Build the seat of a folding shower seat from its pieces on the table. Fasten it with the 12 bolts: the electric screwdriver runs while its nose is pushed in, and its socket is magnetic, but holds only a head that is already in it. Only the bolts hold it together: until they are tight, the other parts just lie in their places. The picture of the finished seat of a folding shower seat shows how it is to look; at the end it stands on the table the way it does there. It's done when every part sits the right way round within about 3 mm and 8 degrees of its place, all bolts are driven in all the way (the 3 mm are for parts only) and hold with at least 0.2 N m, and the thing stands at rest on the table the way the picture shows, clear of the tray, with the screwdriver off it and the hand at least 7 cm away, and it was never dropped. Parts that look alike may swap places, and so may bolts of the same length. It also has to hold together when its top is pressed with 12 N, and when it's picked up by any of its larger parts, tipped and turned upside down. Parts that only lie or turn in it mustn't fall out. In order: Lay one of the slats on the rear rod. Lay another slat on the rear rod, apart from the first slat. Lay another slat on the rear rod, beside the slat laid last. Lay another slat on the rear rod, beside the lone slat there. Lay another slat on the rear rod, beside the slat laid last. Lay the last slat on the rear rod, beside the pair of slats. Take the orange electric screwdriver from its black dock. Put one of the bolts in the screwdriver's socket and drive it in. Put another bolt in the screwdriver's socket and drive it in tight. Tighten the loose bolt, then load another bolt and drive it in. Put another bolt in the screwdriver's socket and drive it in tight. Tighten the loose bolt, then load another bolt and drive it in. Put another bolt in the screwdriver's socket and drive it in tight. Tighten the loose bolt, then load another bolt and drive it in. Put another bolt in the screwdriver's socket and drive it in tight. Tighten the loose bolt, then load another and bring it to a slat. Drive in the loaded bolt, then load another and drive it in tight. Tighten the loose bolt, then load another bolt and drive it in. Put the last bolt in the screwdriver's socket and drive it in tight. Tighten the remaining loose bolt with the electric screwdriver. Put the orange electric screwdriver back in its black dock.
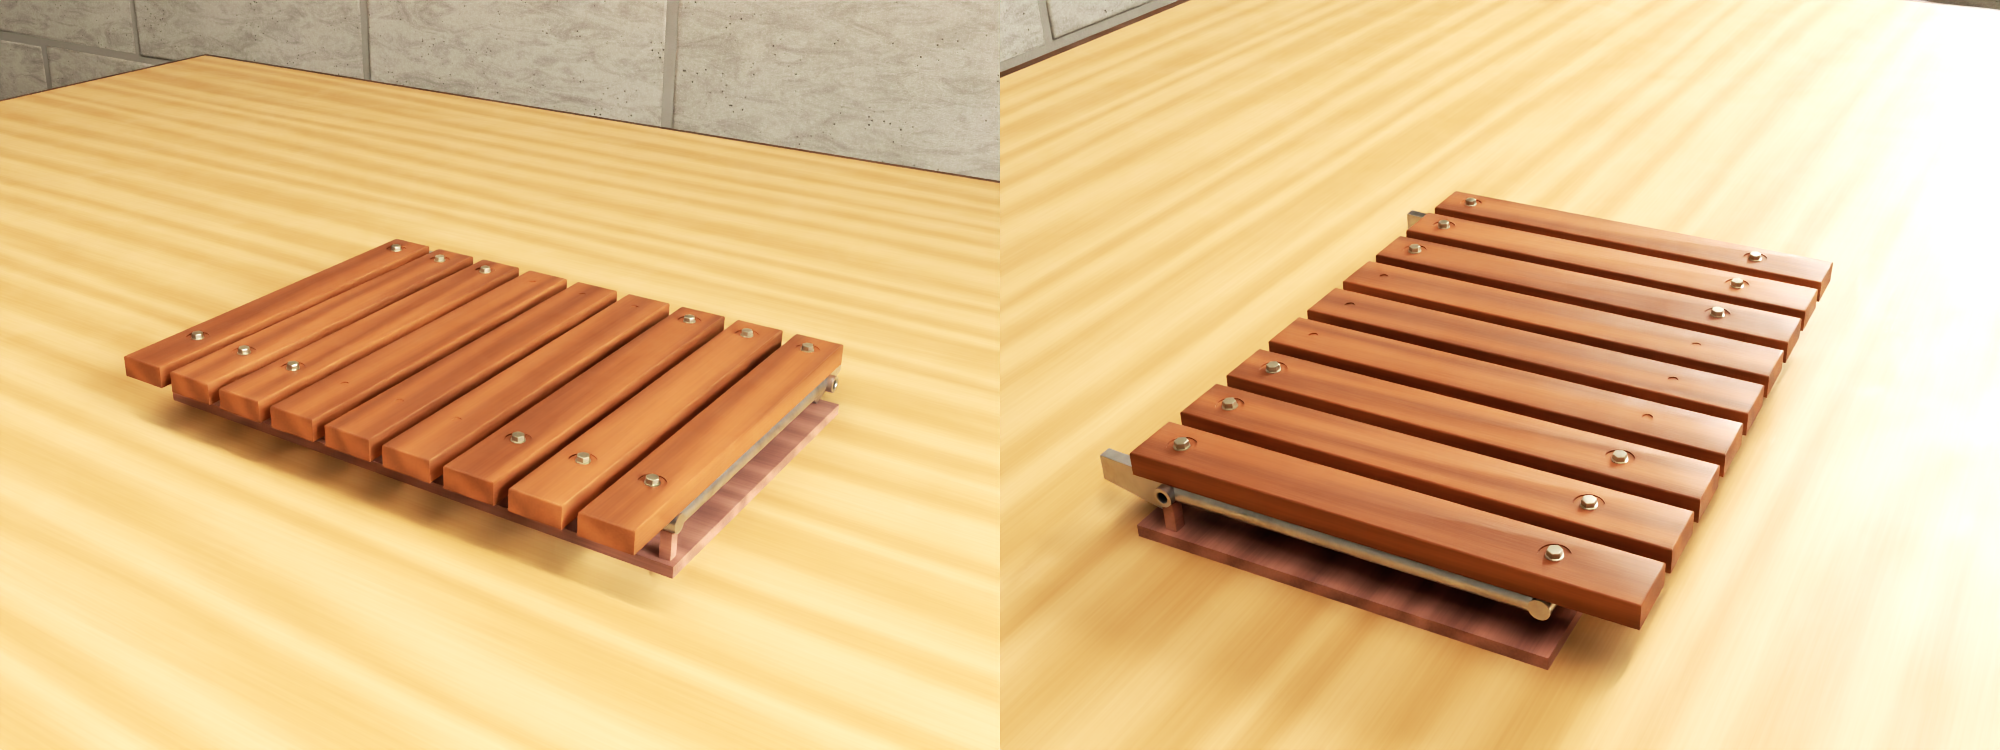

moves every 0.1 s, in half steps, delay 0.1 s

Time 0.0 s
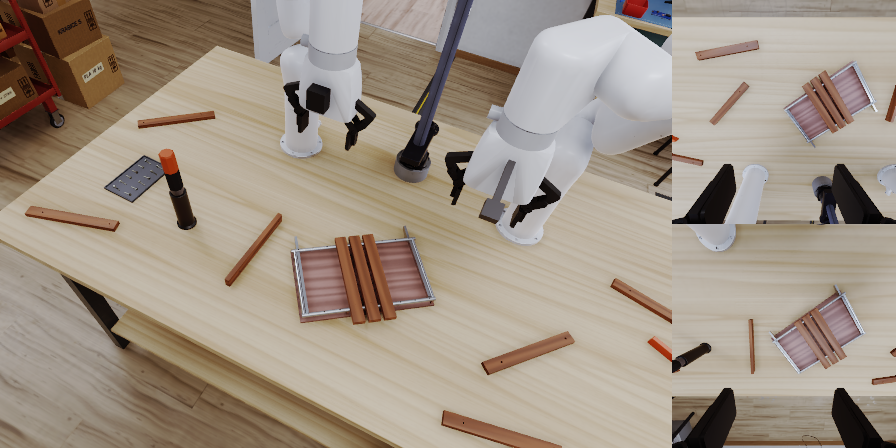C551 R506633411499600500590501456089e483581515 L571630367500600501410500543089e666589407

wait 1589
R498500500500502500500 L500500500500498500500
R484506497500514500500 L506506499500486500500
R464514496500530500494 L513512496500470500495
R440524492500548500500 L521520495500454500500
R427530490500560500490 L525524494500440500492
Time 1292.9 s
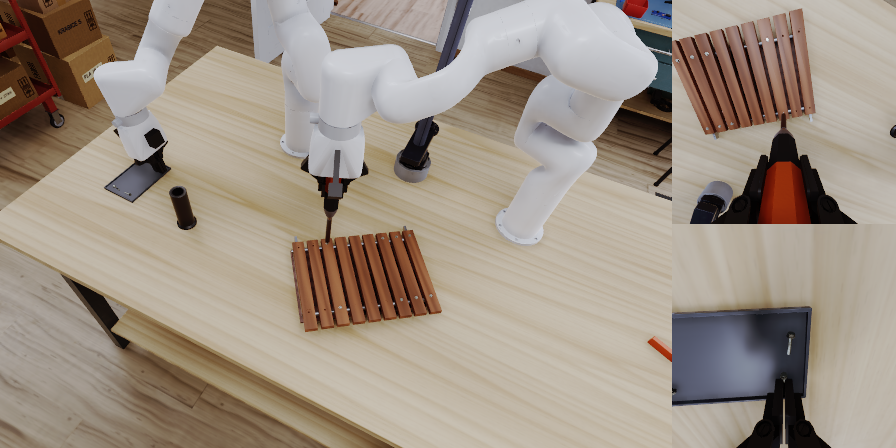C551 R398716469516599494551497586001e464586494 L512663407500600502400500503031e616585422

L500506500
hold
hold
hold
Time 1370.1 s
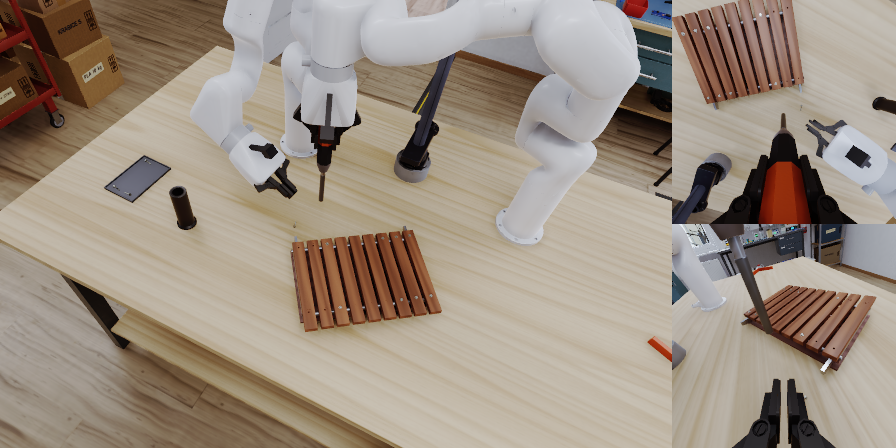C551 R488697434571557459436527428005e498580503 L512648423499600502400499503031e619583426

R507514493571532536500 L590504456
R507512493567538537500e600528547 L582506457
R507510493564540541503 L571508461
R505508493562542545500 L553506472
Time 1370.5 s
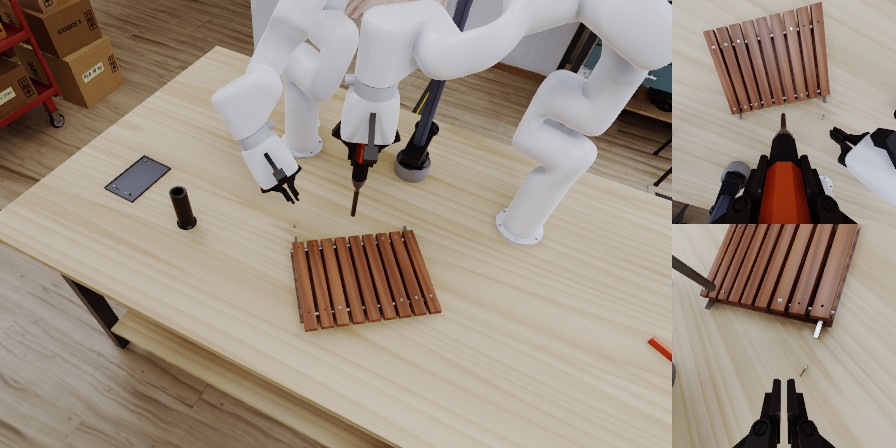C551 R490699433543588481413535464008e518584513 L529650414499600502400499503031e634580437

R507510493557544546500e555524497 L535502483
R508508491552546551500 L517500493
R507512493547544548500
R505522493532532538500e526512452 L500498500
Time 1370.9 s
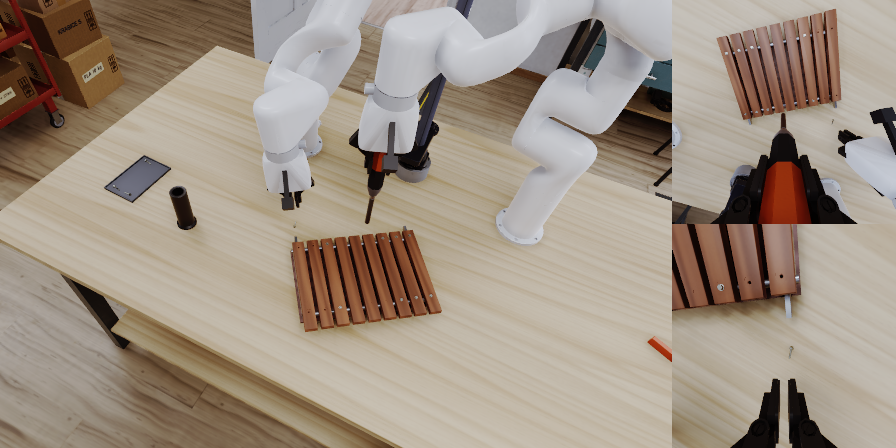C551 R492701431508599508400508503008e528589509 L534650412499600502400499503031e637580440

R502534498521520522500
R502538498509510510500
R502534500
R502520502
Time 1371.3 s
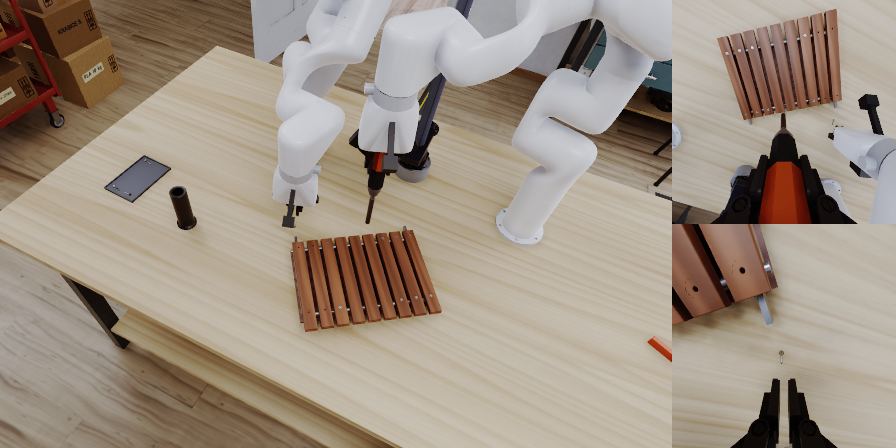C551 R492708431499598517401497513008e528589500 L534650412499600502400499503031e637580440

hold
hold
hold
hold
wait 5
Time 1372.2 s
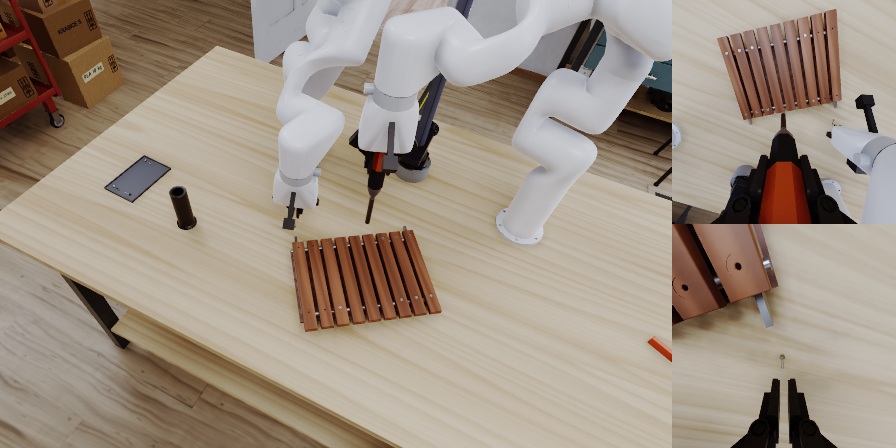C551 R492709431500599517401497513008e527588500 L534650412500600502400499503031e637580440

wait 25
R500508498500498500500
R500522498
R502528498500496500500
R502522498
R502516498
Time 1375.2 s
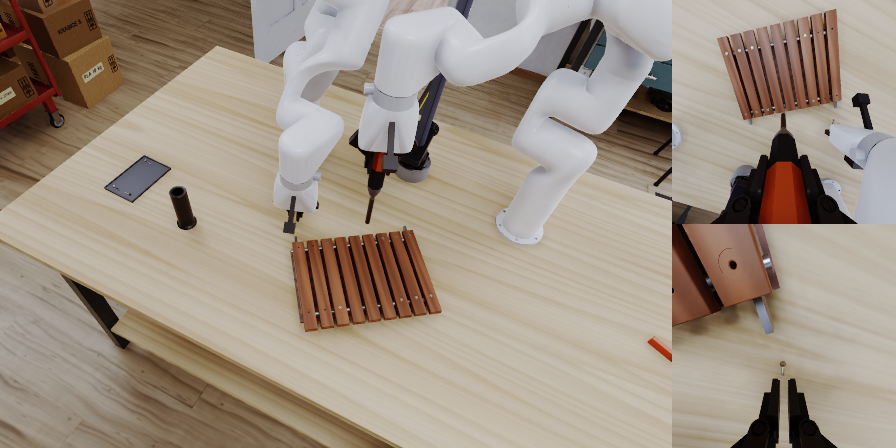C551 R492713430499599517401497510008e525588496 L534650412499600502400499503031e637580440

R498510500
R500508500
R500508500
hold
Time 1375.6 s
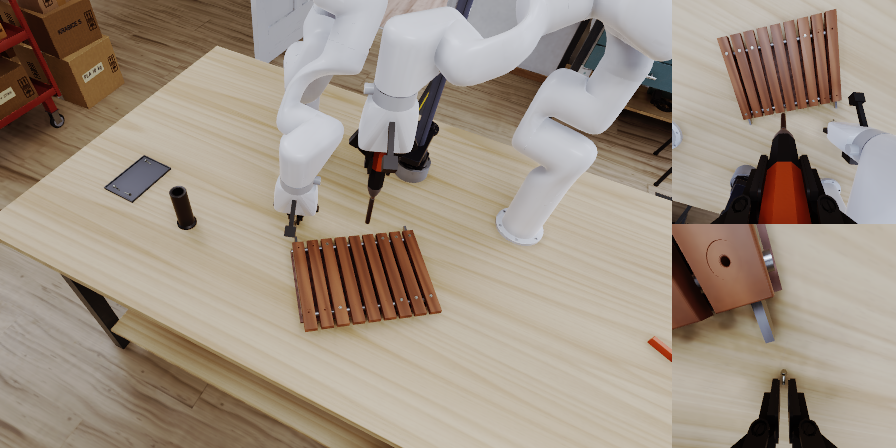C551 R493715430499599517401497510008e524588494 L534650412499600502400499503031e637580440

hold
hold
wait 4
R500502500
R498504500
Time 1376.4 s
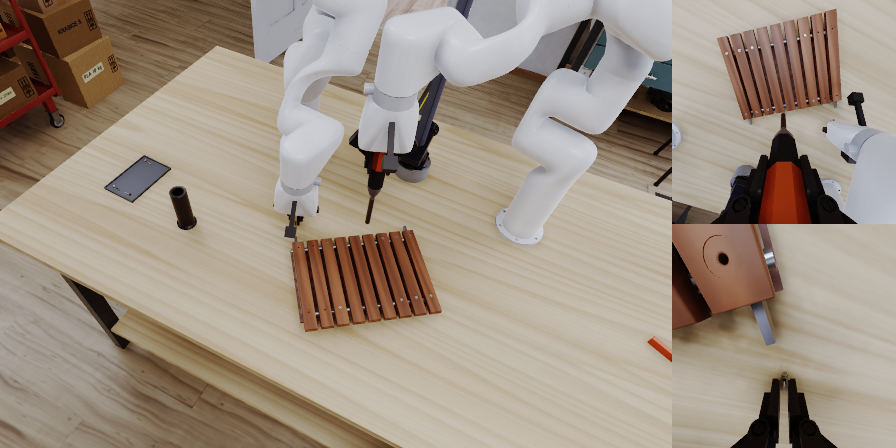C551 R492716430499599517401497510008e524588494 L534650412500600502400499503031e637580440

R498506498
hold
R500500500
hold
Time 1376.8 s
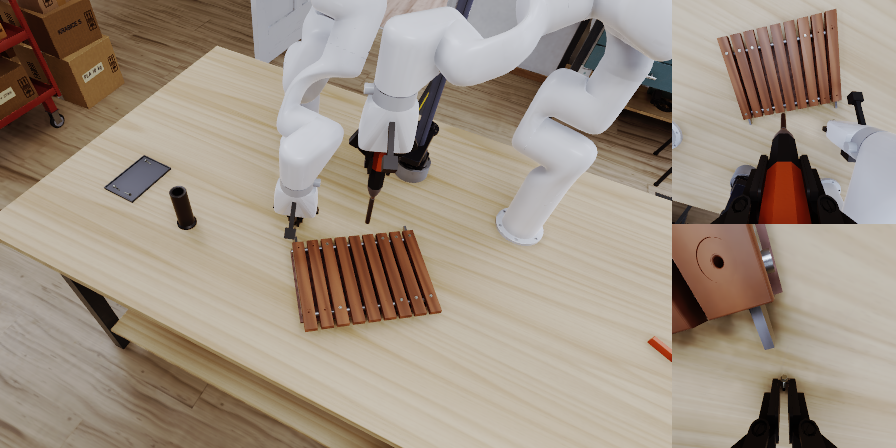C551 R492717430499599517401497510008e524588493 L534650412500600502400499503031e637580440

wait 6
R500500500500500500492
hold
hold
R500502498
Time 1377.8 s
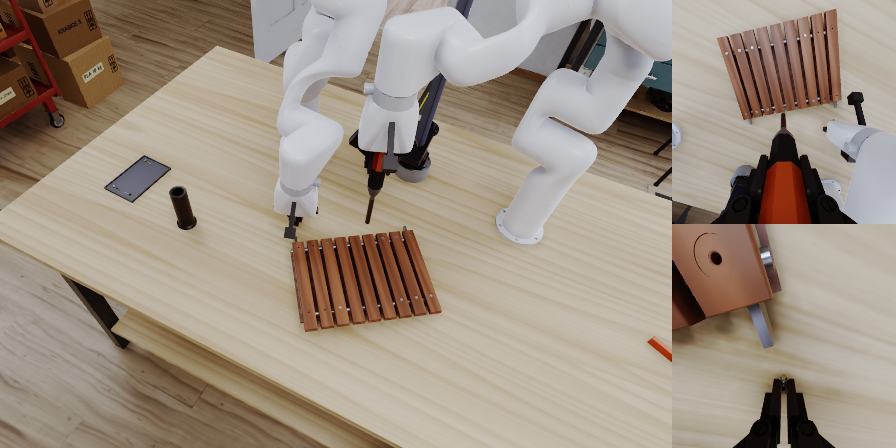C551 R492717430499599517401497510002e524588493 L534650412500600502400499503031e637580440

hold
hold
hold
hold
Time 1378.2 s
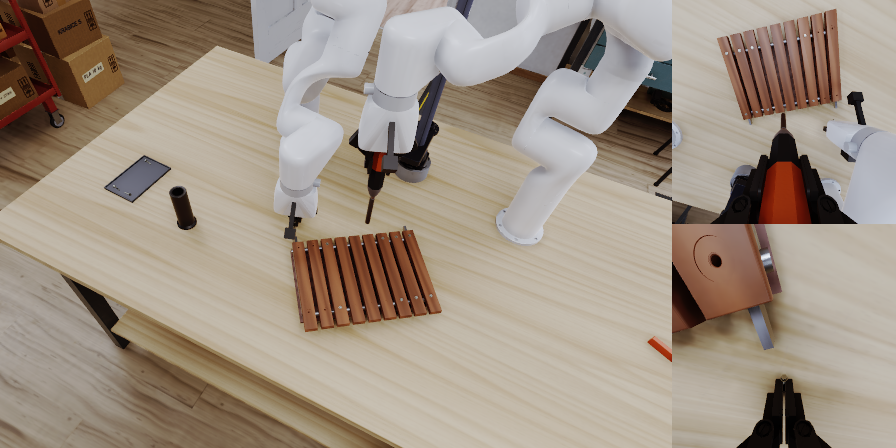C551 R492717430499599517401497510002e524588493 L534650412500600502400499503031e637580440

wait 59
R502486500
R502464502
R497456504495494495500 L487496508
R495460505486486484500 L465494518
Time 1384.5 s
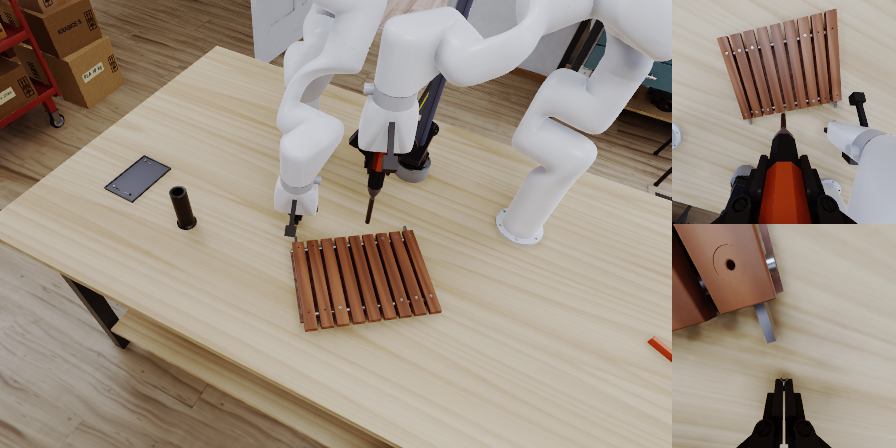C551 R492712430499599515401498510002e524587499 L534650412500600502400500503031e636580439

R488474510475474469500 L440494533
R484486512462464457500 L422492544
R483494515455458452500 L413490547
R483496515449458453500 L407486548
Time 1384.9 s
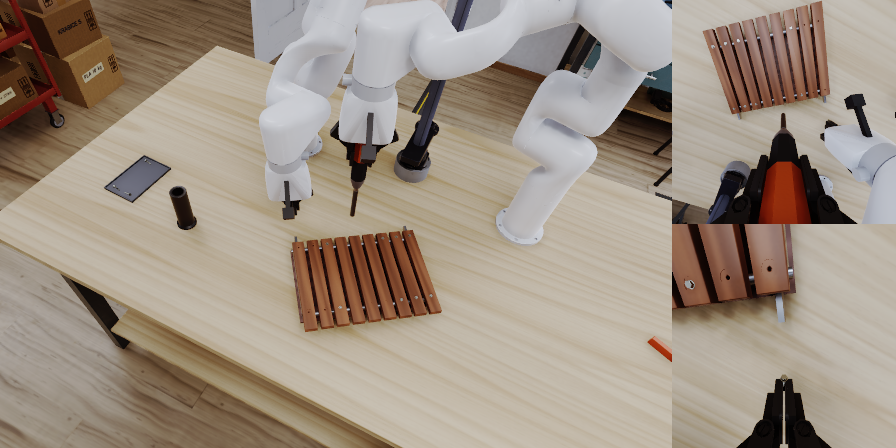C551 R490707432521598497403520487002e515583508 L521649419500600502400500503031e625582429

R484494514444460456500 L405486545
R484492514440462458500 L403486547
R484490514435462461500 L405486547
R483488515429466462500 L421490540
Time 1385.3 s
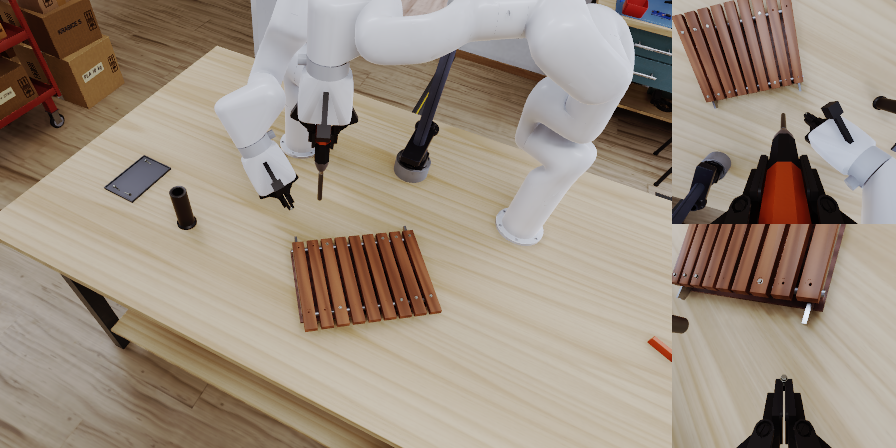C551 R486705435554579471422534448002e501580504 L501646428500600502400500503031e604591421

R481488515425470463500 L441496529
R479488517422474467500 L465508517
R481488515426480470500 L485516508
R495492507443486476500e370542477 L495512503
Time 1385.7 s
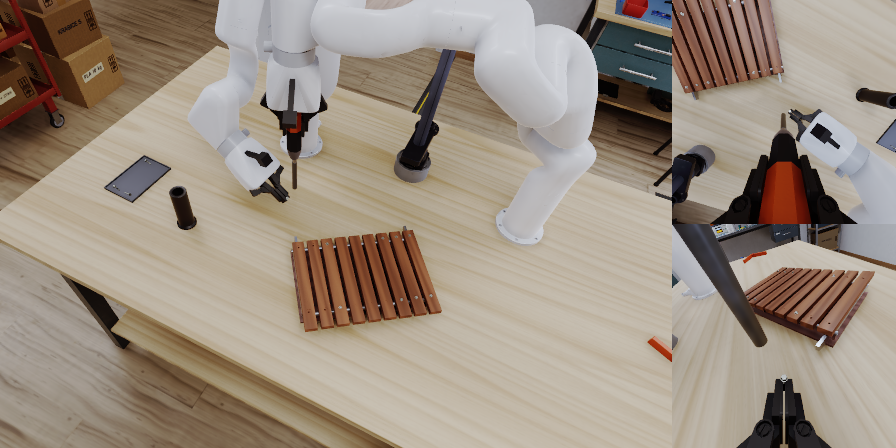C551 R483703438577542452442514420002e472583494 L490648434500600502400500503031e595597421

R511496496464490484500
R525496486481494491500
R525498482
R518500489
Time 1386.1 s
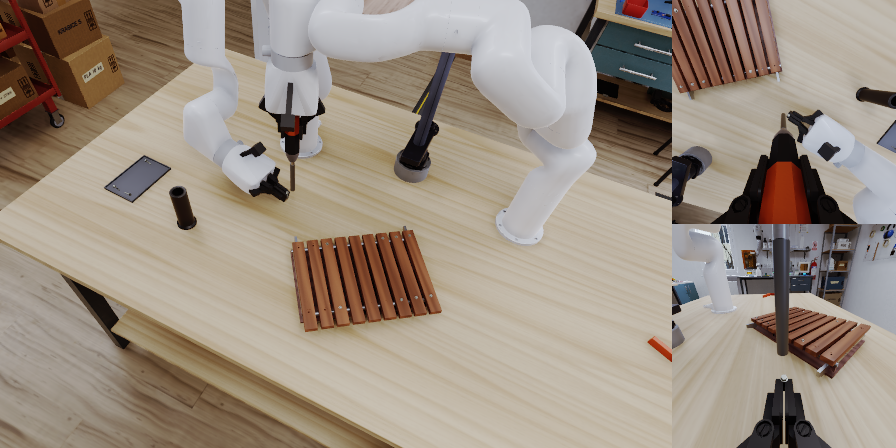C551 R485702437583523449448501415002e461588491 L490649434500600502400499503031e595597421

R507500495
hold
hold
hold
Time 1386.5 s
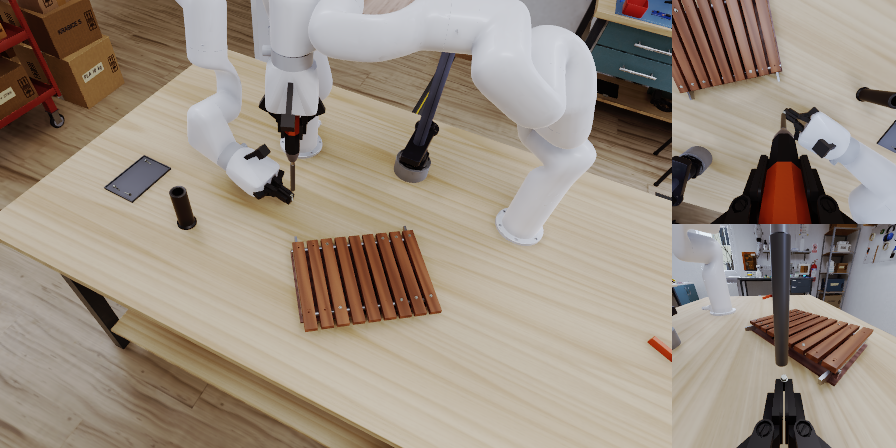C551 R487702436583523449448501415002e462588491 L490649434500600502400499503031e595597421

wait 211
L500502500
L498506500
L498508500
L498508500
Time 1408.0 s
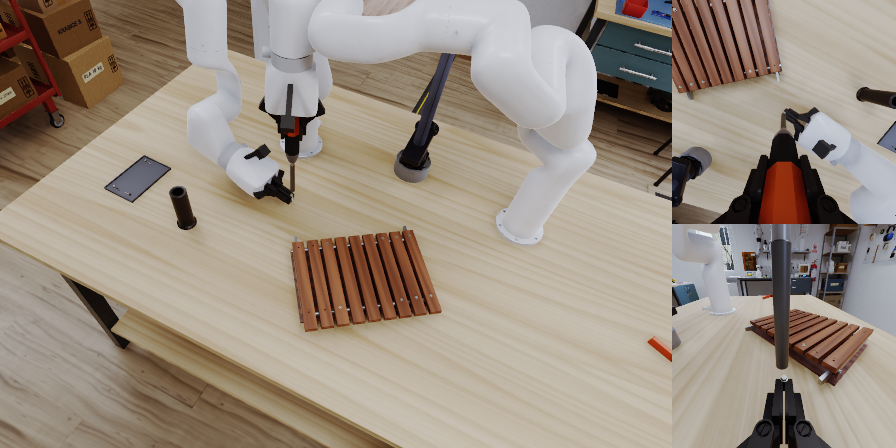C551 R487702436583523449448501415002e462588491 L489650434500600502400500503031e595597421

L498508500
L498508498
L500508498
L500506500
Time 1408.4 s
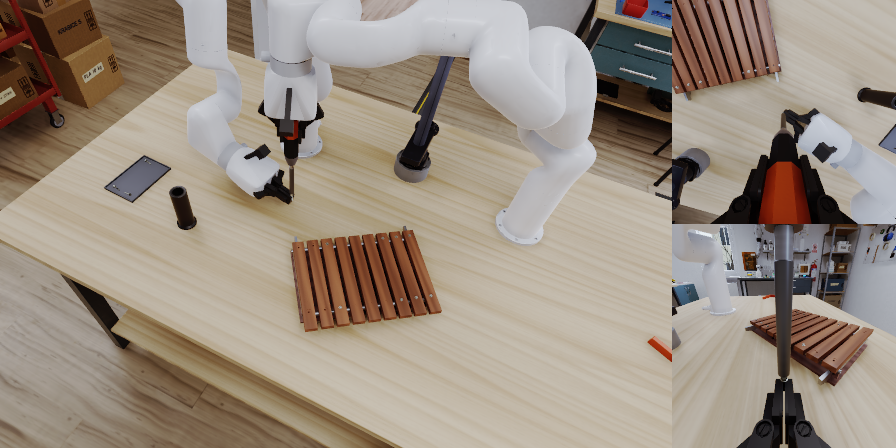C551 R487702436583523449448501415002e462588491 L489652434500600502400500503031e595597421

hold
hold
L500498500
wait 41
L500502500
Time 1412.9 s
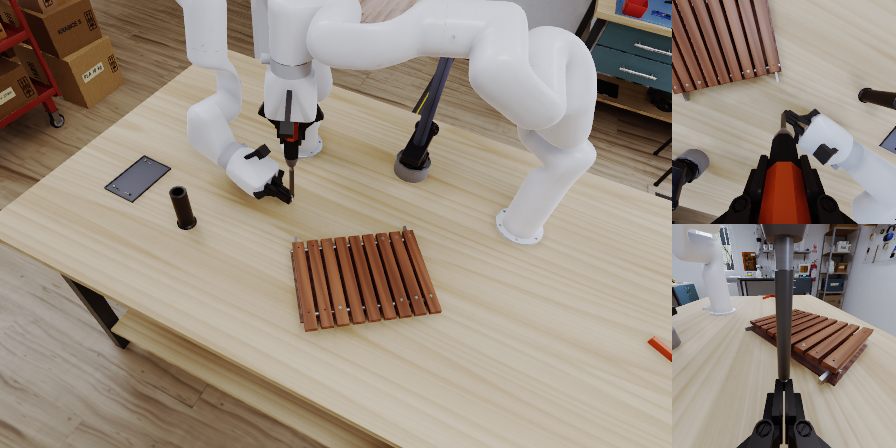C551 R487702436583523449448501415002e462588491 L489653434500600502400499503031e595597421

L500508500
L500510500
L500510498
L500512498
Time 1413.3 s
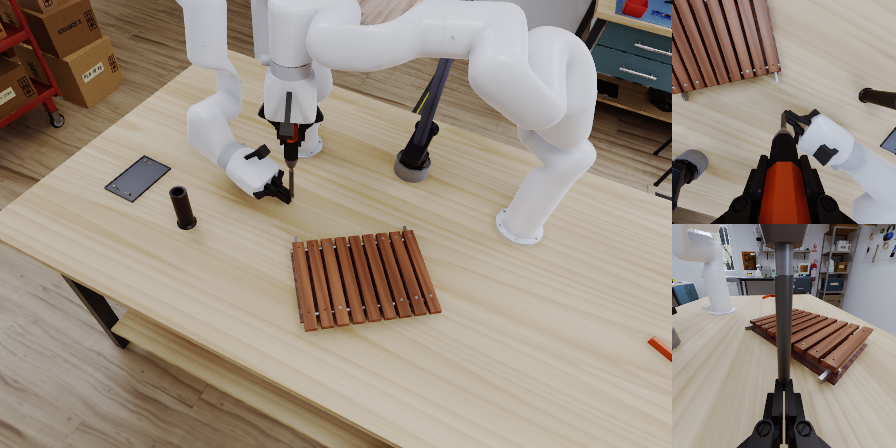C551 R486703436583523449448501415002e462588491 L489654434499600502400499503031e595597421

L502512498
L502506500
L502500500
L500498500
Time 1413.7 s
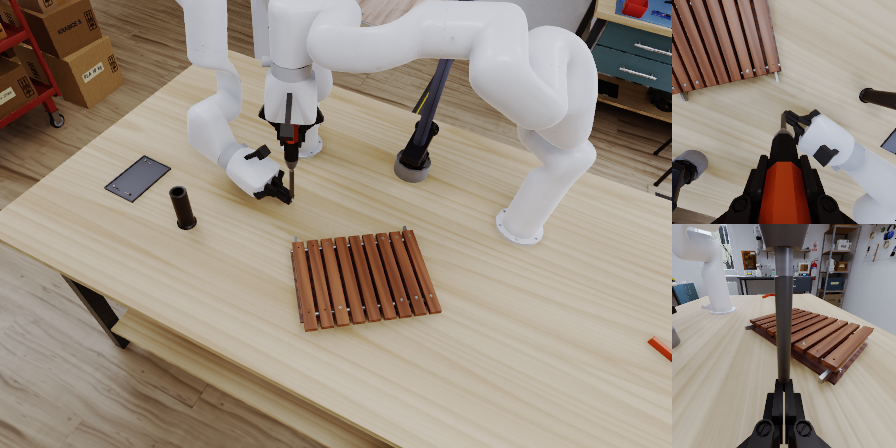C551 R487703436583523450448501415001e462588491 L489654434500600502400499503031e595597421

hold
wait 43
L500504500
L498510500
L498514500
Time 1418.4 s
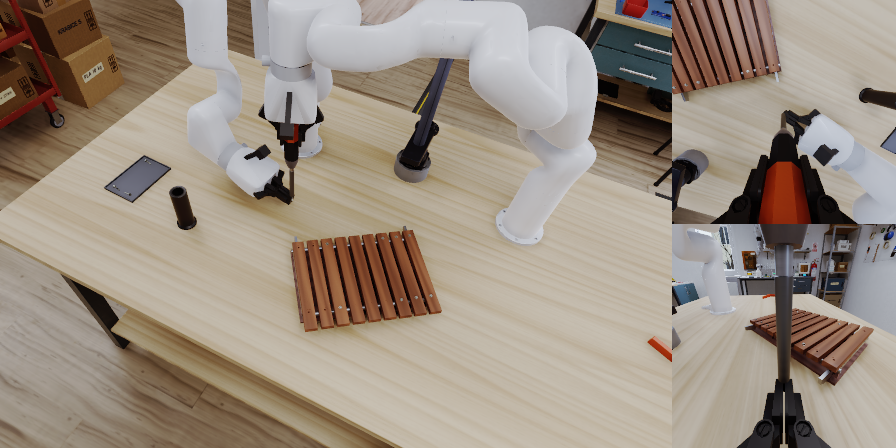C551 R487703436583523450448501415001e462588491 L489654434499600502400499503031e595597421

hold
L500506500
L500498502
L498494502
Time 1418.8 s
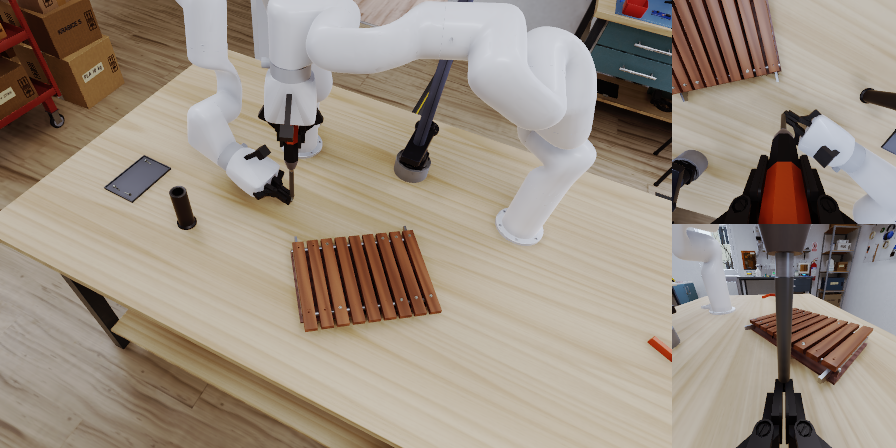C551 R486703436583523449448501415000e462588491 L489654433500600501400500502031e594598421

L497496504501502504500
hold
hold
hold
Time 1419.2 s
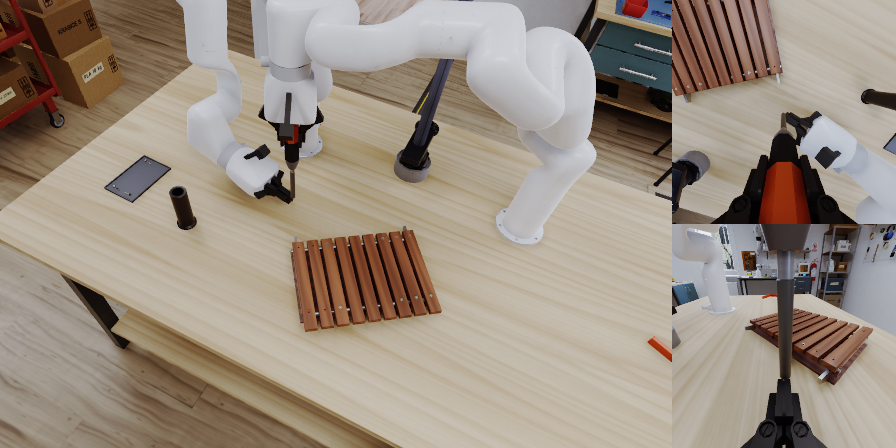C551 R486702436583523449448501415000e462588491 L489654433501600500400501503031e595598421

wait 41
L498496502
L498488502
L497482504
L495476503
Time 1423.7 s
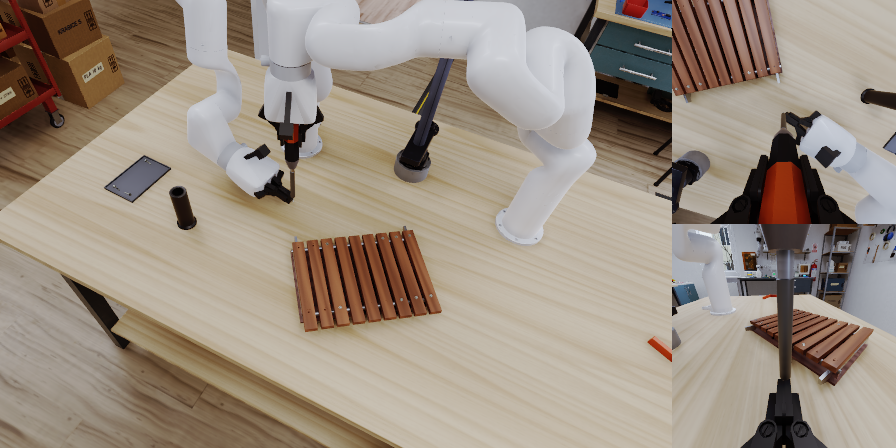C551 R487702436583523450448501415000e462588491 L489654434501600501400501503031e595598421

L498474502
L498476498
L501478496
L500480498
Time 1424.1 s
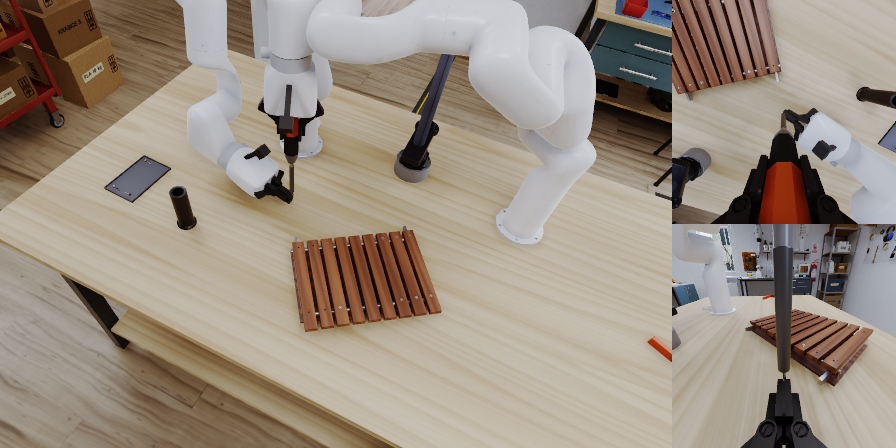C551 R487702436583523450448501415000e462588491 L489649434499600501400499503031e595597421

L500502500
hold
hold
hold
